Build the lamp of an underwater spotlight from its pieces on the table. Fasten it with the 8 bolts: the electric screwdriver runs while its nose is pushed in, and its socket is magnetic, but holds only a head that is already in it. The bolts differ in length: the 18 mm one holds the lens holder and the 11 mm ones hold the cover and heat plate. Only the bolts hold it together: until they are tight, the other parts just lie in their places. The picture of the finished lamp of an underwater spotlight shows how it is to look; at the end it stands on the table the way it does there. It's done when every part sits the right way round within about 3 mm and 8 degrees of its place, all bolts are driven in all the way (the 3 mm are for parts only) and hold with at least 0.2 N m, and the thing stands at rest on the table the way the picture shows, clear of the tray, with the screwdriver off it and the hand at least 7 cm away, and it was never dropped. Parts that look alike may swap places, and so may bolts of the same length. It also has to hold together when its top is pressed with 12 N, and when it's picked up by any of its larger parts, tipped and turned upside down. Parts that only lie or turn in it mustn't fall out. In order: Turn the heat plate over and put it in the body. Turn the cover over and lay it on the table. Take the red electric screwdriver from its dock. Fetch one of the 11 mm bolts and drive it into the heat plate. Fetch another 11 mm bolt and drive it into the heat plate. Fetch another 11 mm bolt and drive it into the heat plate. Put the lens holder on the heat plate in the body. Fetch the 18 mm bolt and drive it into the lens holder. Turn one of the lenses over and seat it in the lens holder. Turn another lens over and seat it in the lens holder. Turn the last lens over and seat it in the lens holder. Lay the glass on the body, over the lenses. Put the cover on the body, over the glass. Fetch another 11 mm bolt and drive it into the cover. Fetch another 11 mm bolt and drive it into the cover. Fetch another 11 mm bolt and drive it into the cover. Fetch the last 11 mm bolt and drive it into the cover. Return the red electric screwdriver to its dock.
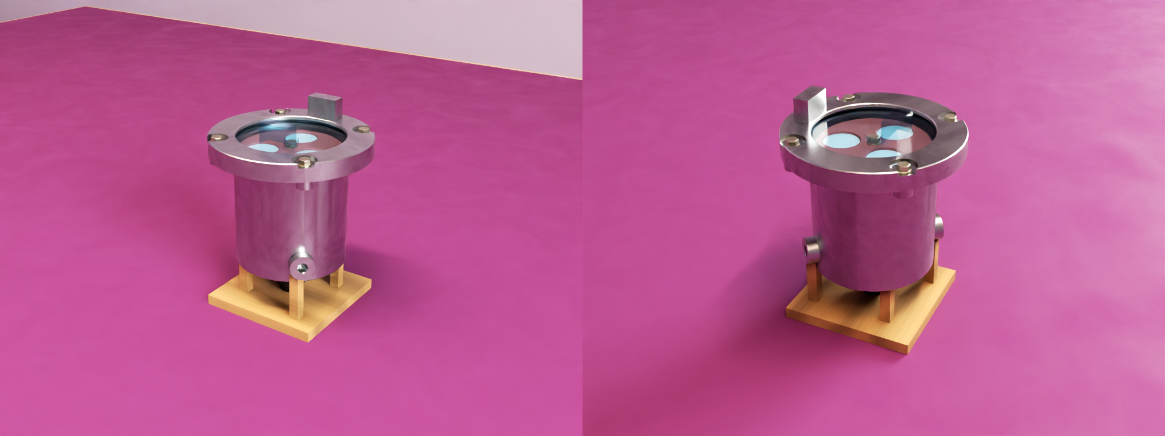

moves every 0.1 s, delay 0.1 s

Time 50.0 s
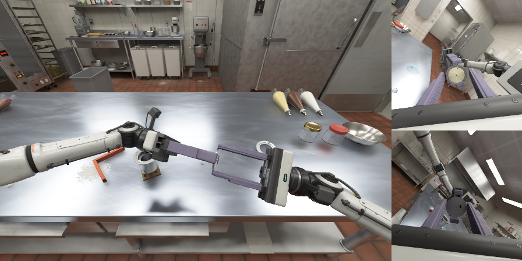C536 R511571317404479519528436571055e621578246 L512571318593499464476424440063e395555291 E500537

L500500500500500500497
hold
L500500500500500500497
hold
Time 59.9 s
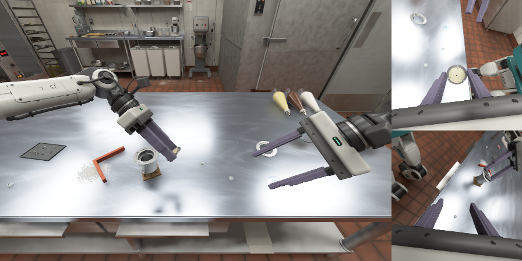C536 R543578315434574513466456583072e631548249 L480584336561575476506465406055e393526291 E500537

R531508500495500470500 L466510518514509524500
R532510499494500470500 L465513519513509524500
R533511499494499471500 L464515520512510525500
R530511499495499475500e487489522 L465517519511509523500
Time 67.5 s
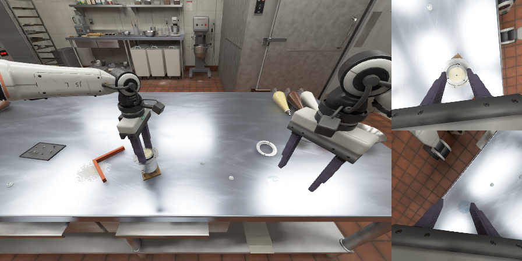C536 R566584314498600501449498586072e622540270 L453600351500600498492498400055e404515294 E500537

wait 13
L500500500500500500505
hold
hold
hold
hold
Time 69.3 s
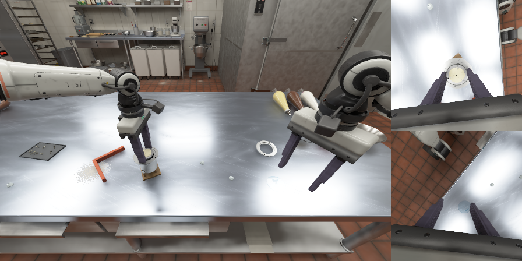C536 R566584314498600501449498586072e622540270 L452600351500600498492498400060e404515294 E500537

hold
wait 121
R500501502500500500527 L500498500
R502504508500499500500 L500491500
R504509516501497499500e498497503 L497483498
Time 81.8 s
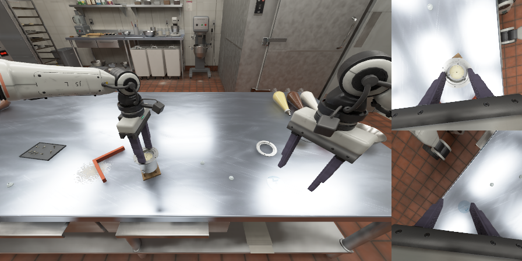C536 R566584315498600501449498586072e622540271 L452599351500600498492498400060e404515294 E500537

R506514528502495499500 L489477492
R508517537503494499500 L480474485
R509519542503493499500 L470477478
R510518544504493499500 L464482474
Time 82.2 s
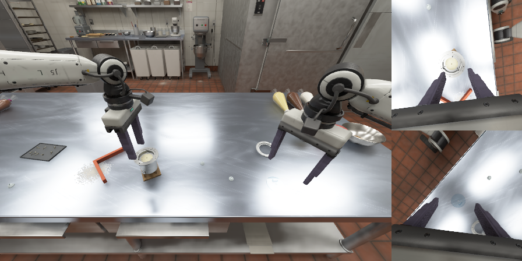C536 R570592329499600504442496582099e619542274 L446590346501600499492499400060e399511290 E500537

R510519544504493499500 L461488471
R510519545504493499500 L461493470
R510519546505492499500 L461495470
R510519547505492499500 L461497471498500500500
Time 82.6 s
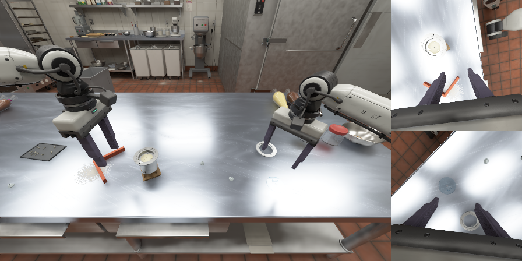C536 R574600348499600508434493575099e613544280 L429585334501600499492500400060e383510276 E500537

R510518546504493498500 L459499471
R509518545504494498500 L458502472
R510518544504494498500 L458503471
R510520540504495499500 L459503471
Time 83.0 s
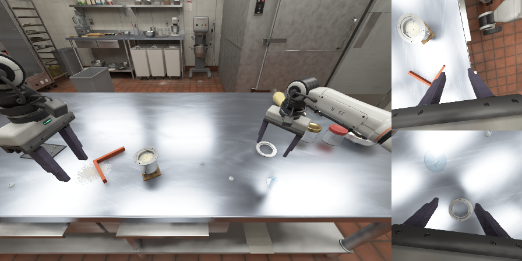C536 R579608368500599512426491567099e604547289 L411585321501600499492499400060e369517259 E500537

R507521529503497499500 L462503472
R505521518502498499500 L467504474
R502516509 L475503481
R500511503 L484502488
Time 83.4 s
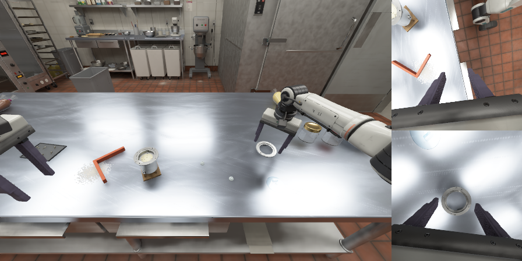C536 R582617379500599515423491563099e592549295 L395586309501600498492499400060e361528243 E500537

R501506501 L493500494
hold
R500500500
hold
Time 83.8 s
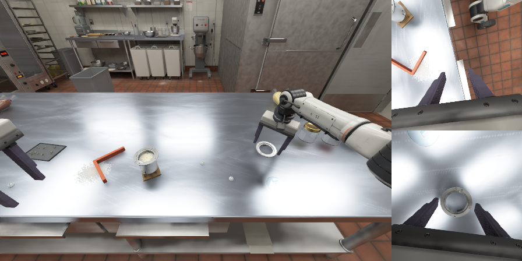C536 R582619380500599516423490563099e592550295 L392586307501600498492498400060e360532239 E500537

hold
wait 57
R500501500
R500504500
R500506499
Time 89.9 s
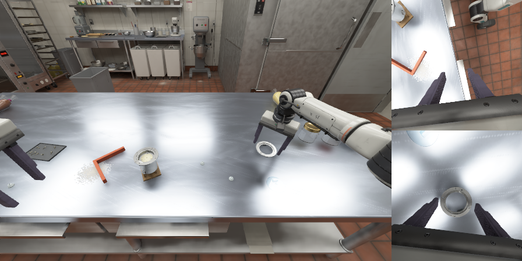C536 R582620380500599516423490563099e592550295 L392586307501600498492498400060e360532239 E500537

R500507499
R501506500
R500505501
R500503501
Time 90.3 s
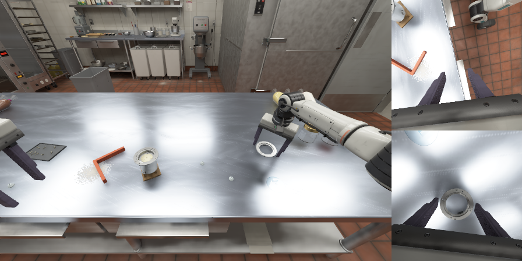C536 R582622380500599516423490563099e592552295 L392586307501600498492498400060e360532239 E500537

R500501500
hold
hold
R500501500500500500497
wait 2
R500501500501500500496
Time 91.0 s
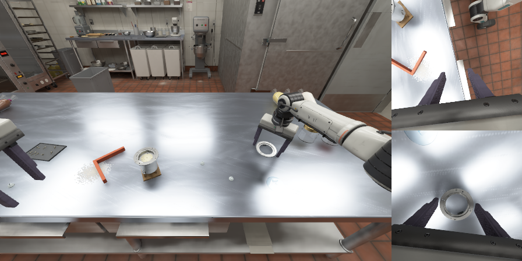C536 R582623380501599515423491563099e591552296 L392586307501600498492498400060e360532239 E500537

R500501500501500500497
hold
R500501500500500501497
hold
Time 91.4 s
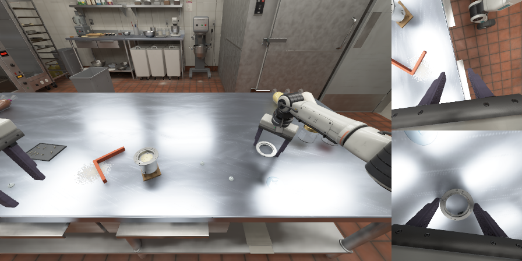C536 R582623380501599516423491563093e592552295 L392586307501600498492498400060e360532239 E500537

R500501501500500500497
hold
hold
hold
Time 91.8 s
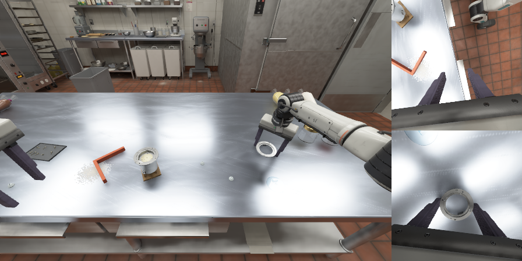C536 R582623380501599516423491563090e591552295 L392586307501600498492498400060e360532239 E500537

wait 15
R500500501 L501500501500500499540
R499493500 L508497502499499497540
R497485499501500502500 L517493503497499493540
R490478493502500508500 L530488504495500488540
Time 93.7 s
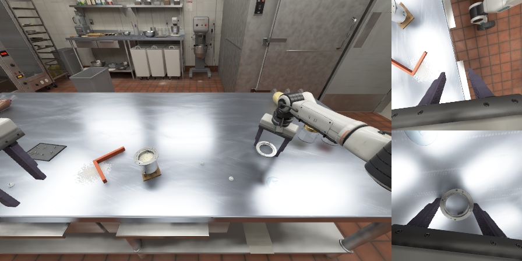C536 R582622379501599516423491563090e592551295 L394586307503600497493497400060e360531240 E500537

R480475485503499514500 L542485504494499484526e506483516
R471475475505499519500 L550484505493499481500
R466476468506499523500 L552484507493499479500
R463477466506498525500 L554486508492499478500
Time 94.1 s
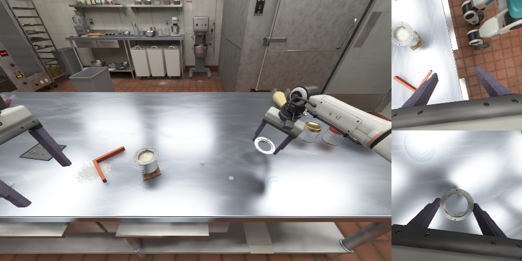C536 R573611373482596521426473561090e605551287 L411579309525596488492490401103e363524247 E500537

R461477467506498525500e532506463 L554488508492499478500e509492522
R461476467506498525500 L553490508492499477500
R461475467506497526500 L552491507492498477500
R461475466506497526500 L553493507492498478500
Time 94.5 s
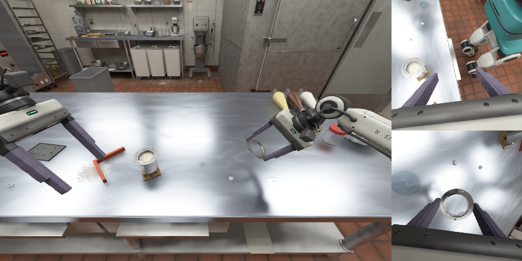C536 R557602358449581530440442555090e620555270 L435574313555580477488480403103e367521257 E500537

R462474466506498525500 L554494507492499478500e511506524
R464474466506498525500 L553495508492499478500
R465474466506498525500 L552496509492499478500
R465475466506498524500 L552497509492499479500
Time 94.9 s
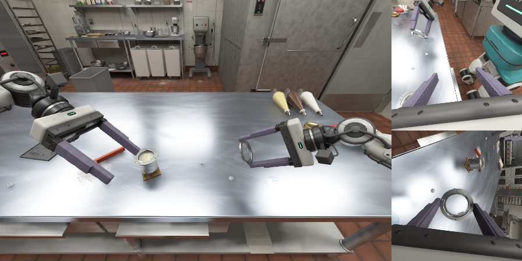C536 R540591344423553534465419546090e627557255 L458571316578555469482472406103e372524268 E500537

R466476466506498523500 L551499509492499480500e518520528
R467476466506498522500 L550501509492499480500
R467476467505498520500 L550503508493499481500
R469478471504498517500 L547505507494499484500e524527525
